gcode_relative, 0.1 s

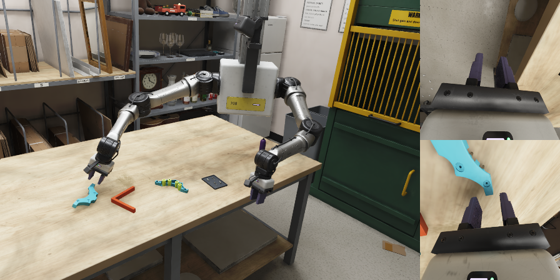R 528 -683 65, -6 -37 -93, -13 -92 37, 36. L 644 19 81, 9 -11 -99, -80 -59 -1, 27. Base. Camera 1827 -230 834, -92 3 -39, 0 100 7

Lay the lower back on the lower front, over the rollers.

T1 G91 G1 X0.2 Y-2.0 Z-3.0
